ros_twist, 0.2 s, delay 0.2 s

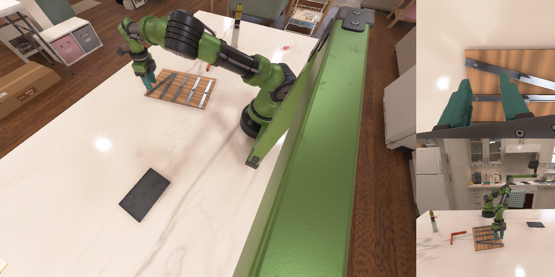R 517 73 58, 1 0 -100, 38 -93 0, 40. Camera 12 442 530, 24 -44 -87, -88 -48 0

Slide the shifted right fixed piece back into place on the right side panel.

twist: {linear: {x: 0.014, y: -0.041, z: 0.017}, angular: {x: -0.01, y: 0.00, z: 1.67}}
gripper: {position: 0.040}
